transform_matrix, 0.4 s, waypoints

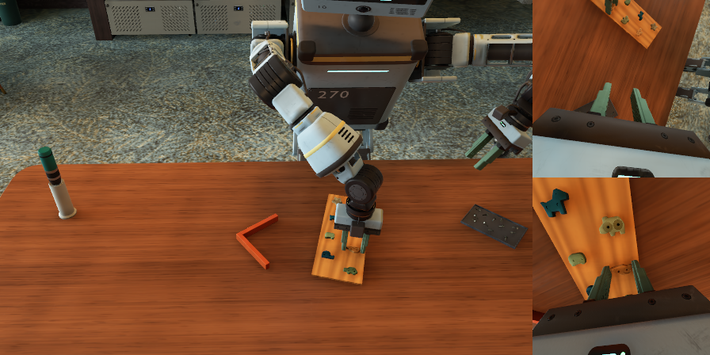R 553 -41 20, 0 0 -100, 23 97 0, 37. L 446 260 213, 0 -50 -87, -98 -15 9, 35. Base. Camera 1353 -278 893, -78 1 -63, 2 100 0
right matrix: -0.973 0.231 -0.001 0.553 0.231 0.973 0.004 -0.041 0.002 0.003 -1.000 0.020; gripper: 0.037
left matrix: 0.174 -0.985 -0.002 0.446 -0.854 -0.150 -0.499 0.260 0.491 0.089 -0.867 0.213; gripper: 0.035
base: 0.000 0.000 0.000

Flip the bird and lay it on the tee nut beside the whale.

right matrix: -0.973 0.231 -0.001 0.554 0.231 0.973 0.003 -0.040 0.002 0.003 -1.000 0.020; gripper: 0.031
left matrix: 0.172 -0.985 -0.001 0.446 -0.854 -0.149 -0.499 0.260 0.491 0.087 -0.867 0.215
